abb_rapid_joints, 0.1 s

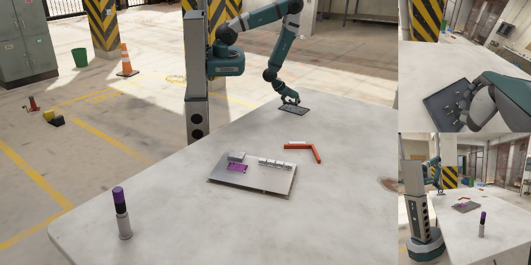R joints -1 62 139 -61 27, 419 38 26, 9 27 -96, 94 -33 0, 2, tips 18 34 106, 18 59 108, 6 44 74. Torso joints 716. Base. Camera -1 -1708 815, -5 88 -48, 100 3 -4
MoveAbsJ [-1.4,61.8,138.8,-60.6,26.6], vmax, fine, tool0;
g_MoveTo 1.9;
Set_thumb [18.0,34.5,106.3];
Set_index [18.2,59.0,107.9];
Set_middle [6.1,43.6,74.4];
Set_torso [716.0];
Set_base [0.0,0.0,0.0];

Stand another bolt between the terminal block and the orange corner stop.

MoveAbsJ [-1.5,64.0,136.9,-60.8,26.2], vmax, fine, tool0;
Set_thumb [18.1,34.5,106.3];
Set_index [17.8,58.8,107.7];
Set_middle [6.0,43.7,74.5];
Set_base [-0.4,0.0,0.0];
